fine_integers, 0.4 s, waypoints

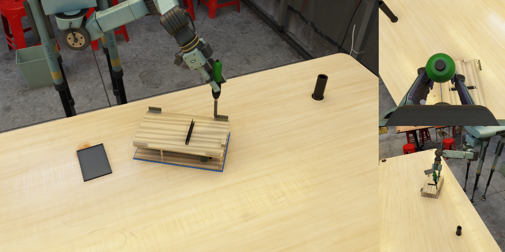R 770 386 990, 32 44 -84, 80 -60 -1, 30. Base. Camera 1669 -10 1713, -69 23 -68, 34 94 -3
77024,38623,99010,-24896,-12411,-7344,3010,0,0,0

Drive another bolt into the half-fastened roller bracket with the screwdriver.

73072,41782,101543,-24419,-16320,-7419,149,-5,-3,1
